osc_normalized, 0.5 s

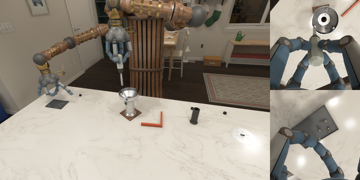R 609 -612 850, 1 3 -100, 99 10 2, 0, tips 0 -8 162, 131 0 169, 0 8 162, -131 0 169. L 621 -62 1148, 2 -1 -100, 0 100 -1, 27, tips 0 23 177, 21 -2 176, -4 -24 177, -25 3 178. Base. Camera 1384 189 1434, -83 -18 -53, -19 98 -5

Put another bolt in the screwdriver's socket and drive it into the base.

[-0.028, 0.417, 0.455, 0.473, -0.148, -0.142, 1.00, 0.000, 0.000, 0.000, 0.000, 0.000, 0.000, 0.000, 0.000, 0.000, 0.000, 0.000, 0.000, 0.001, -0.289, 0.313, 0.000, 0.000, 0.000, 0.88, 0.000, 0.000, 0.000, 0.000, 0.000, 0.000, 0.000, 0.000, 0.000, 0.000, 0.000, 0.000, 0.000, 0.000, 0.000]
